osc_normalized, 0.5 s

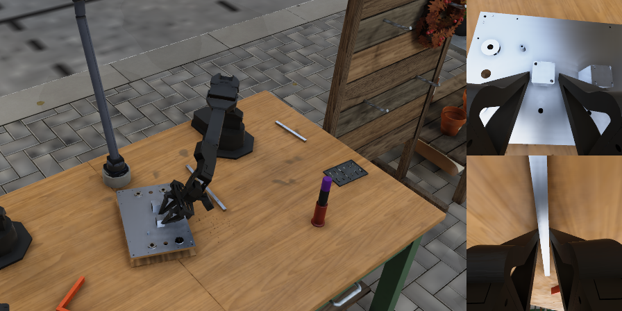R 418 -635 777, 11 24 -97, -92 38 -1, 11. L 320 -11 832, -24 -58 -78, -93 37 1, 38. Camera 1455 -764 2194, -58 52 -63, 63 77 7

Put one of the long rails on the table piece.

[0.000, 0.000, 0.000, 0.000, 0.000, 0.000, 0.98, 0.007, -0.009, 0.131, -0.022, -0.021, -0.008, -0.14]
